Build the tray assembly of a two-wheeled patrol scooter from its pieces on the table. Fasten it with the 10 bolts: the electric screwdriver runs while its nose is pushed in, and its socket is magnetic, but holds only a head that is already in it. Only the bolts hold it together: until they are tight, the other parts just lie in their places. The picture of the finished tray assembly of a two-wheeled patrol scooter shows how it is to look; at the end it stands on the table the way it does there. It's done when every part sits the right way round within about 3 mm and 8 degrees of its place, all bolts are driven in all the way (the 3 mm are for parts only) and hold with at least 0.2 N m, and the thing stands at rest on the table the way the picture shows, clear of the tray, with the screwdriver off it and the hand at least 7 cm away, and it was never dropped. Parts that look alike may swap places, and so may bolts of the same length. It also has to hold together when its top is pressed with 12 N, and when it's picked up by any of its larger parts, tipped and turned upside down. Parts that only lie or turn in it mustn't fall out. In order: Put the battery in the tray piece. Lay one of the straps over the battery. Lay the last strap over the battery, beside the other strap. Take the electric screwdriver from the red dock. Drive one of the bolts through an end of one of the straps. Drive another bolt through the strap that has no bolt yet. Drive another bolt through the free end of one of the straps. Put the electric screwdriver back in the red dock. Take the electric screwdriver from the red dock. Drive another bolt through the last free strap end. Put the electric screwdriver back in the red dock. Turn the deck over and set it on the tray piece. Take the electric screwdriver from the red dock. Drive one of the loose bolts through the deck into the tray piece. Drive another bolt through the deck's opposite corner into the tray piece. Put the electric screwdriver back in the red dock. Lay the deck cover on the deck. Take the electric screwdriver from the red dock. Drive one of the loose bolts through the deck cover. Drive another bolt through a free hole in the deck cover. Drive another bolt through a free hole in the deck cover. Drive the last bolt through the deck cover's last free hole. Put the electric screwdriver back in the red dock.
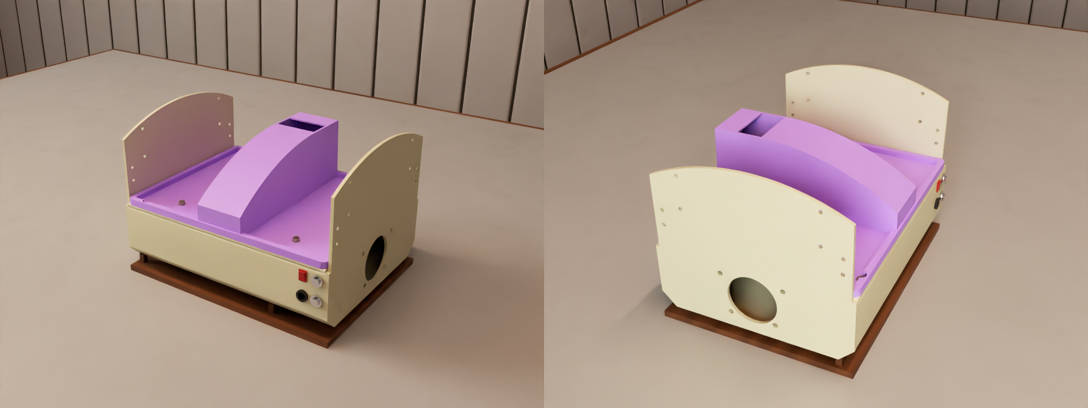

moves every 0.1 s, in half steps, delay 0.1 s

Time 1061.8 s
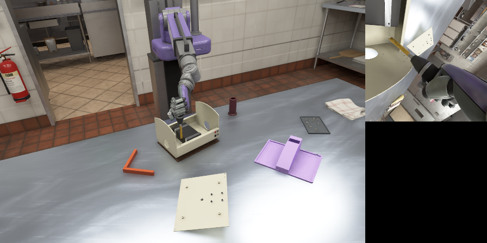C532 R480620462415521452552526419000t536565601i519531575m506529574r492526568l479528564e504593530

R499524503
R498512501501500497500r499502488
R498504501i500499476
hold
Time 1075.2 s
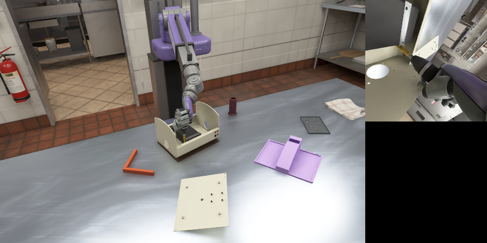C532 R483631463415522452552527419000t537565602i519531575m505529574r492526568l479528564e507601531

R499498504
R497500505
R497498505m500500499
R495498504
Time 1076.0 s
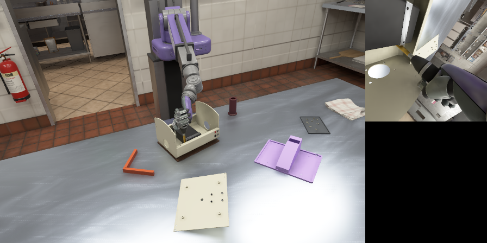C532 R482631463415523453552526419000t537566601i519531575m505529574r492526568l479528564e506601531

R501498497t497508496m500501499
R501498497r499502487
R504498499
R504498501
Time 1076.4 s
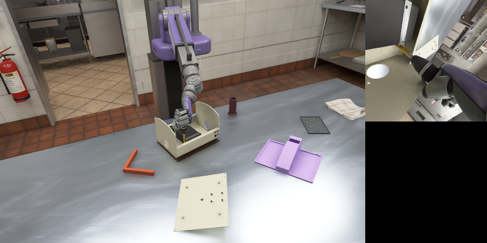C532 R483631463415523452552526419000t537565602i519531575m505529574r491526568l479528564e507601531

Rt497508495
R499498504
R497498505r500502488
Rm501500499
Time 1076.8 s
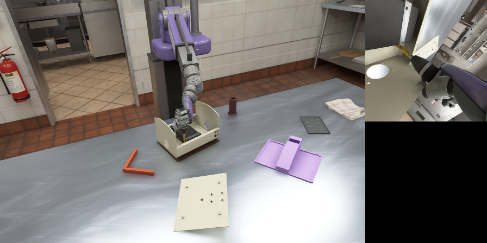C532 R483631463415522452552526419000t536565602i519531575m505529574r491526568l479528564e507601531

R499500503
Rm500499499
hold
Rr501502488l504501495
hold
hold
hold
Ri501499476
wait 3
Rm500500498
hold
hold
Rr500502487l504500494
R500502500
hold
Rm500500499l504501495
hold
hold
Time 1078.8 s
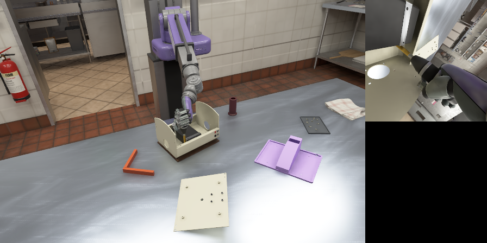C532 R483632463415523452552526419000t537565602i519531575m506529574r492526568l479528564e507601531

Ri500499476
Rt498508495
hold
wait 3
R498502501
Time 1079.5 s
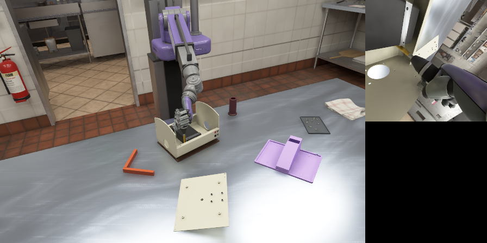C532 R483632463415523452552526419000t537565602i519531575m506529574r492526568l479528564e507601531

hold
hold
hold
R500502500t497508495r500501488
Rm500501499l504502495
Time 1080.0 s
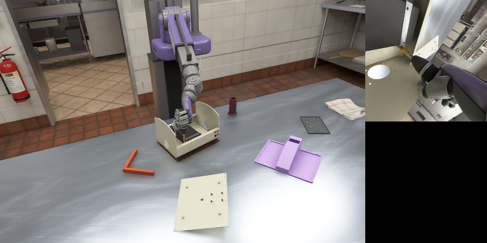C532 R482632463415523453552526419000t537565602i519531575m506529574r492526568l479528564e506601531

hold
Ri501499476
R501502502
Rm500500499
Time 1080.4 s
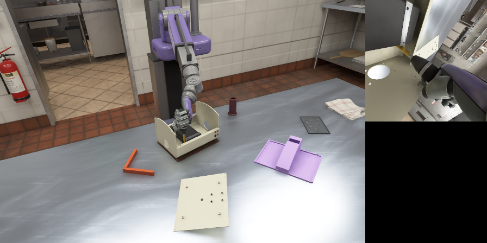C532 R482632463415523453552526419000t537565602i519531575m505529574r492526568l479528564e506602531

R500504500
R500502500
hold
Rl504501495
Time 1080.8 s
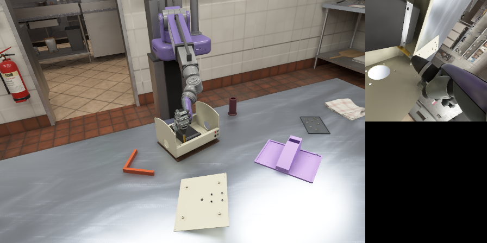C532 R482632463415523453552526419000t537565602i519531575m505529574r492526568l479528564e506602531

R500502500m500499499
hold
hold
hold
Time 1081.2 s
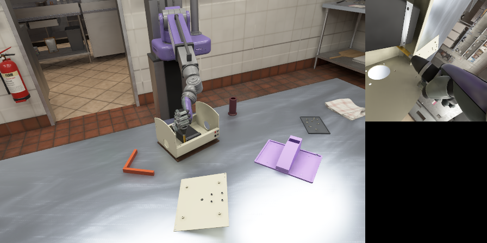C532 R482632463415523452552526419000t537565602i519531575m505529574r492526568l479528564e506602531

R501502502r500502488
hold
hold
hold
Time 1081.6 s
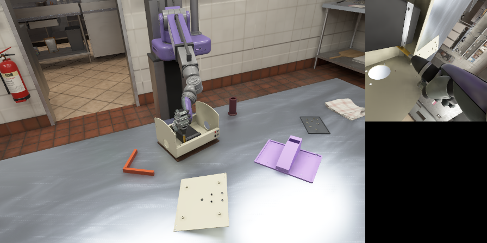C532 R482632463415523452552526419000t537565602i519531575m505529574r492526568l479528564e506602531

Ri500499476
hold
hold
Rm500500499
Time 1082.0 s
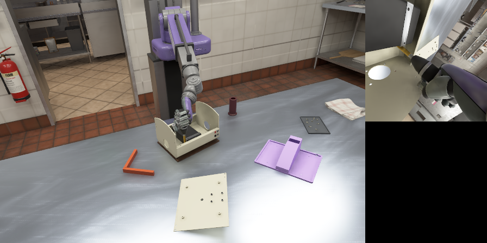C532 R483632463415523452552526419000t537565602i519531575m505529574r492526568l479528564e506602531

hold
hold
R500502500
hold
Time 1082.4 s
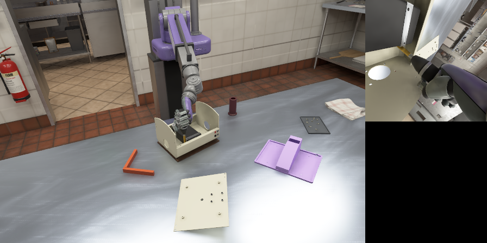C532 R482632463415523453552526419000t537565602i519531575m505529574r492526568l479528564e506602531

hold
R501504502
hold
R500502500m500501499
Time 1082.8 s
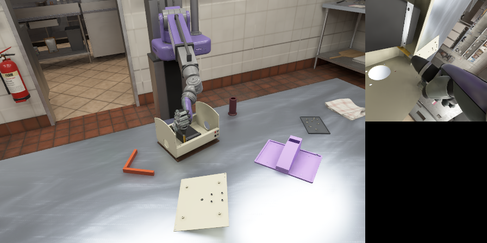C532 R482633463415523453552526419000t537565602i519531575m505529574r492526568l479528564e506602531

Rl504500495
R500502500i501499476
hold
hold
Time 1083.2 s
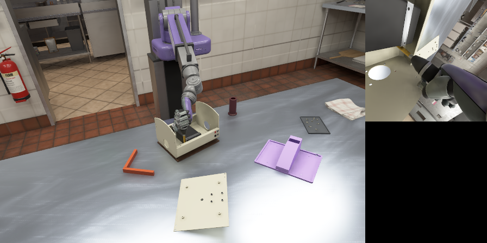C532 R482633463415523453552526419000t537565602i519531575m505529574r492526568l479528564e506602531

Rm501500499
hold
R501504502
hold
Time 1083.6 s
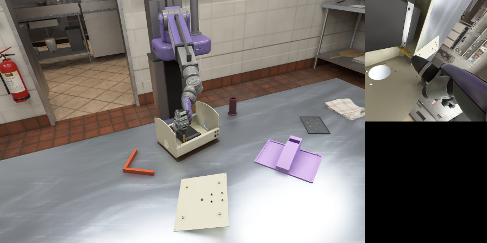C532 R482633463415523453553526419000t537565602i519531575m506529574r492526568l479528564e506602531

R500502500r501502488l504501495
hold
Rm499499499
Rt497509495l504502496
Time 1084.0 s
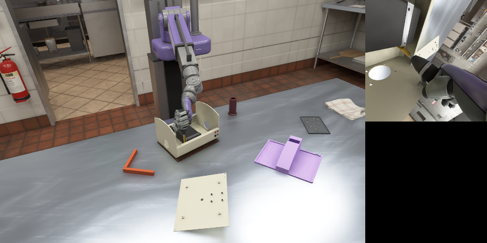C532 R482633463415523453553526419000t537565602i519531575m506529574r492526568l479528564e506602531

hold
Rr500502488
hold
hold
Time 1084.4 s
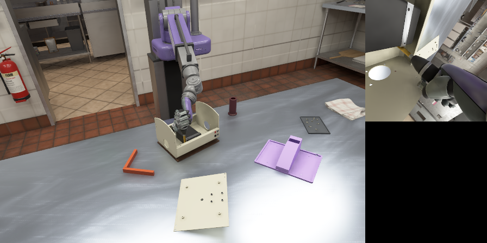C532 R482633463415523453552526419000t537565602i519531575m505528574r492526568l479528564e506602531

hold
Rl504501495
hold
hold
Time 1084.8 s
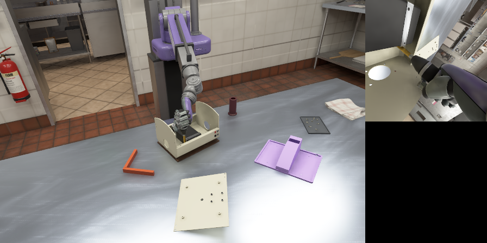C532 R482633463415523453552526419000t537565602i519531575m505528574r492526568l479528564e506602531

R503498501m501500499
R503492501t497509494
Ri500499476
R503496501m500501499
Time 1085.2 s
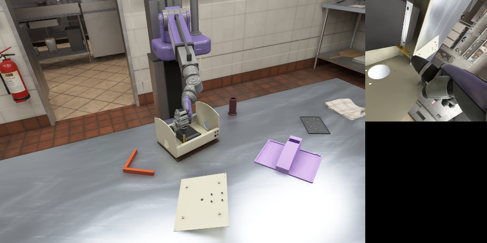C532 R483632463415523452552526419000t537565602i519531575m506529574r492526568l479528564e506601531

R501498502
hold
hold
hold
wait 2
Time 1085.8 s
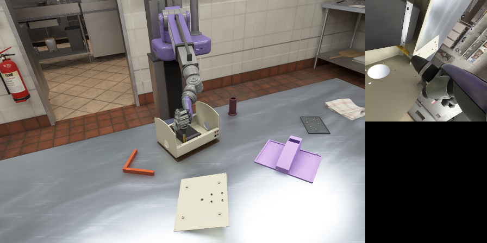C532 R483632463415522452552526419000t537565602i519531575m506529574r492526568l479528564e507602531

Rm500500499
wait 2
R500494500m499499499
R500492500
R500492500
R502494499m500500499
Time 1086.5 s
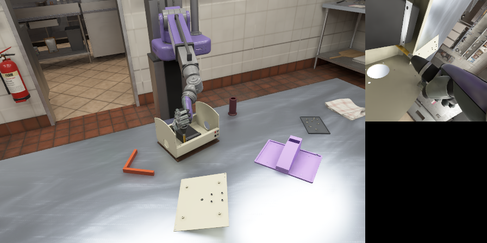C532 R483631463415522452552526419000t537565602i519531575m505529574r492526568l479528564e507601531

Rr500502487
hold
hold
hold
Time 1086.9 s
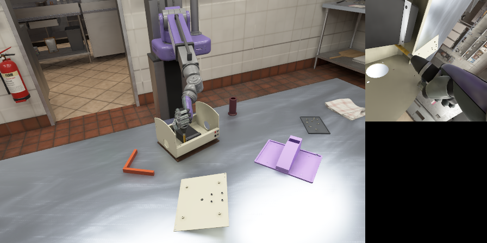C532 R483631463415522452552527419000t537565602i519531575m505529574r492526568l479528564e507601531

Ri501499476m501500499
hold
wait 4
R499500503
R499502503
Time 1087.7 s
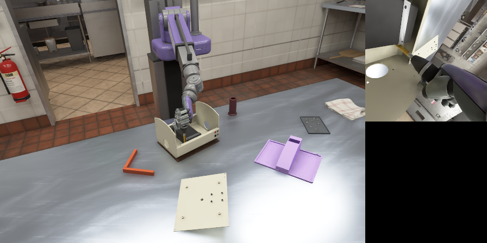C532 R483631463415522452552526419000t537565602i519531575m506529574r492526568l479528564e507601531

R500502500
R500500500
hold
Rm499500499
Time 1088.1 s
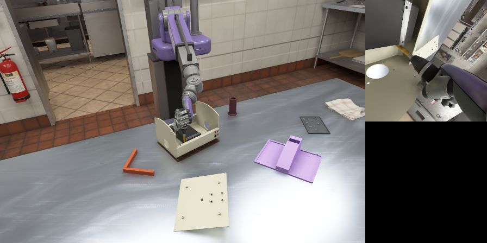C532 R483631463415522452552527419000t537565602i519531575m506529574r492526568l479528564e507601531

hold
Ri500499476
hold
Rm500501499
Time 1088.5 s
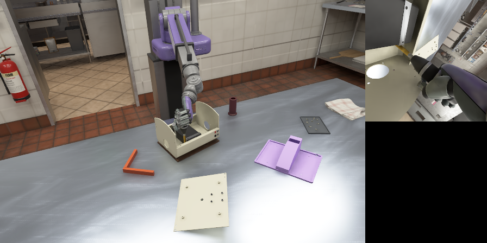C532 R483631463415523452552526419000t537565602i519531575m505529574r492526568l479528564e507601531

hold
hold
Rm501500499
hold
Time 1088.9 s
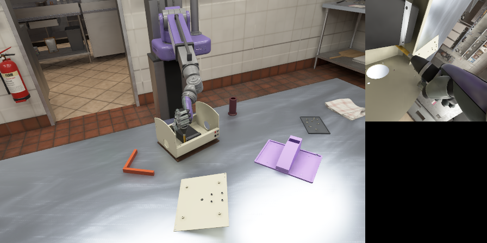C532 R483631463415523452552526419000t537565602i519531575m505529574r492526568l479528564e507601531

hold
Rt498509494
R501496502
R501492502l504500495
R501490502
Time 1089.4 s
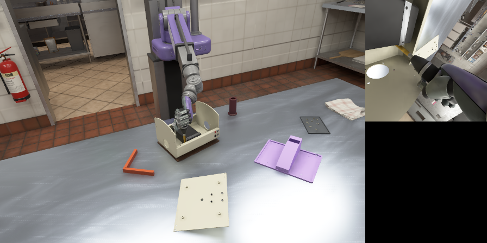C532 R483631463415522452552526419000t537565602i519531575m506529574r492526568l479528564e507601531

R500492506
Rm500499499
Rl504501495
hold
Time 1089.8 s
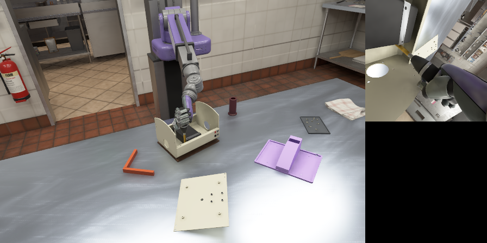C532 R483630463415522452552526419000t537565602i519531575m506529574r492526568l480528564e507601532

hold
hold
hold
Rt497509495
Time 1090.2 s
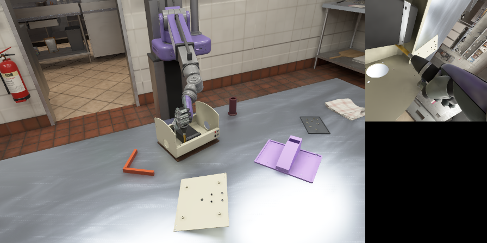C532 R483630463415522452552526419000t537565602i519531575m506528574r492526568l480528564e507601532

hold
Rl504502495
R499500503m499500499
hold
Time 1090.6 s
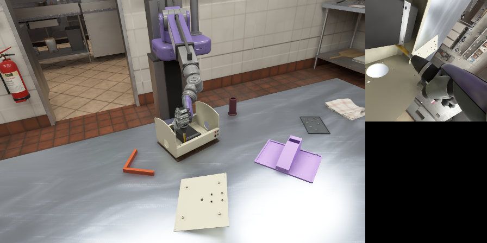C532 R483631463415522452552526419000t537565602i519531575m506528574r492526568l480528564e507601532

R501502502
hold
R501500502
R499500503m501501499
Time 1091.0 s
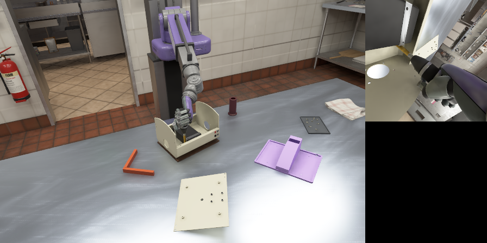C532 R483631463415522452552526419000t537565602i519531575m505529574r492526568l480528564e507601532

hold
Rt496509494
hold
hold
Ri501499476
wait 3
Rm500500499
hold
hold
R501496502m500499499
R501492502t497509495
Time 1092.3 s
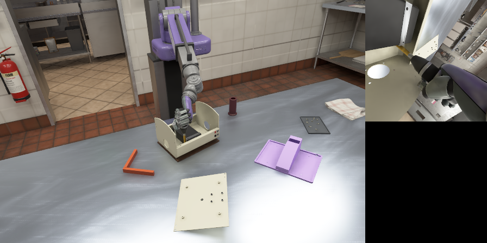C532 R483631463415522452552526419000t536565602i519531575m506529574r492526568l480528564e507601532

R498490501
R496492501
R494496502
hold
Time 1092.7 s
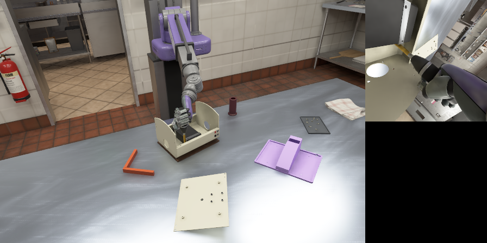C532 R482630463415522452552526419000t537565602i519531575m506529574r492526568l480528564e507601532

Rt498509494
Rr499501486
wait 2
Ri500499476
Rm500500498
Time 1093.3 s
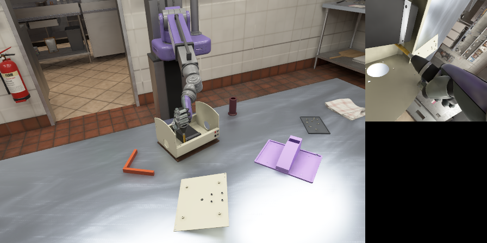C532 R482630463415522453552526419000t537565602i519531575m506528574r491526568l480528564e506601532

Rl504501495
hold
R498500501r500502487
hold
R499502503
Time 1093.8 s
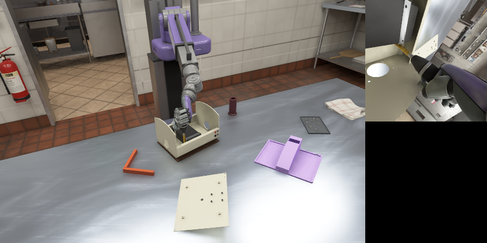C532 R482631463415522453552526419000t537565602i519531575m506529574r491526568l480528564e506601531

Rm500501499
R501500502
hold
R498500501t497509494
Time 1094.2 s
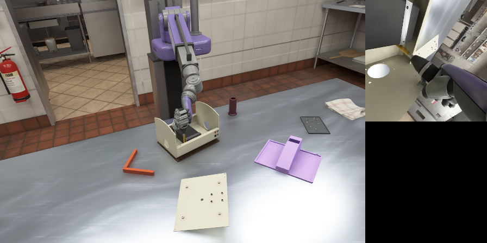C532 R482631463415522453552526419000t537565602i519531575m506529574r491526568l480528564e506601531

hold
Rm500500499l504501494
hold
hold
Rr500502487
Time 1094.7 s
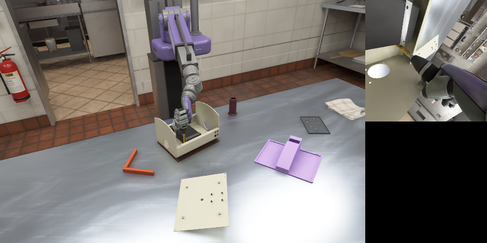C532 R482631463415523453552526419000t537565602i519531575m505529574r492526568l480528564e506601531

hold
Rt496509495m500499499
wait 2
R501496502
R501492502r501502487
R503492501
R504494501
R504496501m500500499
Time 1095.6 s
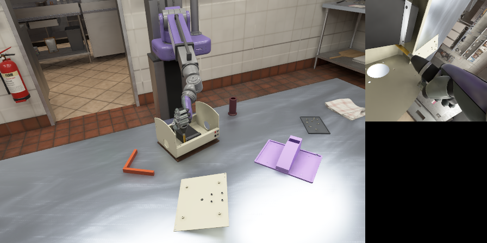C532 R482631463415522453552526419000t536565602i519531575m505528574r492526568l480528564e506601531

hold
hold
Rt497509494r500502487
hold
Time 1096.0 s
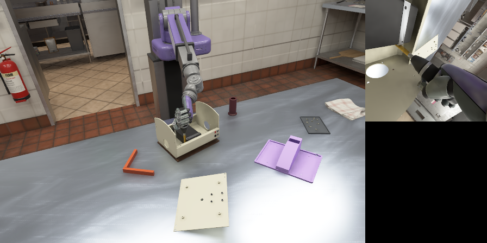C532 R483631463415522452552526419000t536565602i519531575m505529574r492526568l480528564e507601531

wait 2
Rm500501499
hold
R501498502t498509495
R501500502
R501502502
Rm500500499r499503487l504501495
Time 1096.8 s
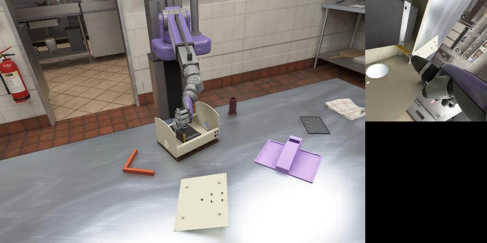C532 R483631463415522452552526419000t537565602i519531575m505529574r492526568l480528564e507601531

R501500502
hold
hold
hold
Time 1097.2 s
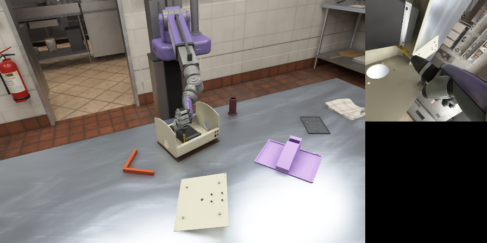C532 R483631463415522452552526419000t537565602i519531575m505529574r491526568l480528564e507601531

Rr500502487
Rm500499499
hold
hold
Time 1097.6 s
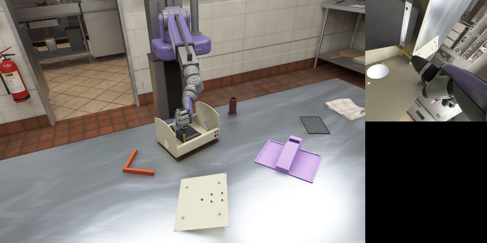C532 R483631463415522452552526419000t537565602i519531575m505529574r491526568l480528564e507601531

hold
Rt497510493
Rr501502487
hold
Rm500500499
R501496502
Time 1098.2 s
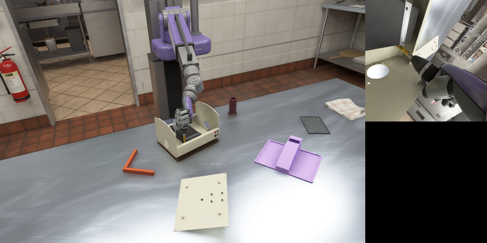C532 R483631463415522452552526419000t537565602i519531575m505528574r492526568l480528564e507601531

R501490502
R499490503
R496492506
Rt497509495r500502487
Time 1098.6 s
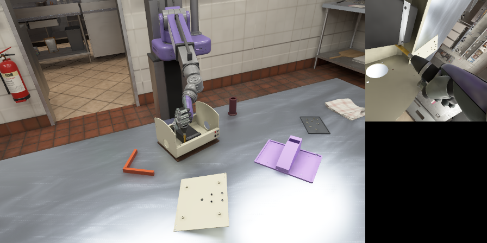C532 R483630463415522452552526419000t537566602i519531575m505529574r492526568l480528564e507600532

hold
R499498503m500501499
hold
hold
hold
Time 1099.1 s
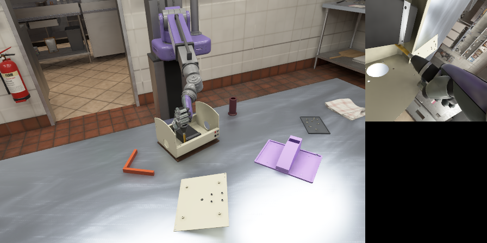C532 R483630464415522453552526419000t537565602i519531575m506529574r492526568l480528564e507600532

hold
hold
hold
Rm501500499
R499500503
hold
R499502503t496509494m500499499
hold
R501500502r499502487
R501498502
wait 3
Rr500502487
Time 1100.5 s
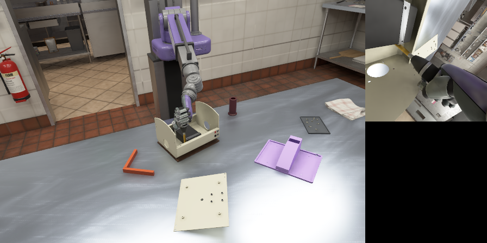C532 R483630464415523453552526419000t537565602i519531575m505529574r492526568l480528564e506600532

Rm499500499
hold
Rt497508495
hold
Rr501502487
Rt498508495
hold
R498494501m501501499
R500490500i501499476
R499490498
R499494496
hold
